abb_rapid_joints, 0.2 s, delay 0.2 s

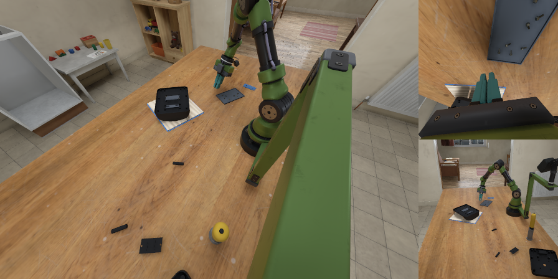R joints 17 31 -34 109 -115 -73 45, 329 -206 74, 20 34 -92, -97 22 -12, 6. Camera 16 436 537, 29 -51 -81, -87 -49 0
MoveAbsJ [17.4,31.3,-33.5,109.1,-114.7,-72.6,45.2], vmax, fine, tool0;
g_MoveTo 5.9;

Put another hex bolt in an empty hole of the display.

MoveAbsJ [21.1,31.8,-28.6,106.9,-111.0,-77.9,31.8], vmax, fine, tool0;
g_MoveTo 0.2;
